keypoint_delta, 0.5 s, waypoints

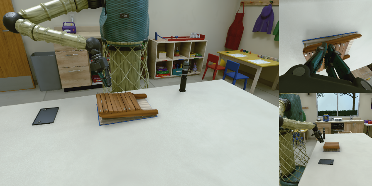R -182 399 919, 35 90 -27, 93 -37 -2, 6. Base. Camera 517, 1 45 89, 100 -2 0

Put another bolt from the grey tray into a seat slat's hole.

R622505562460485447450503459 B500500500
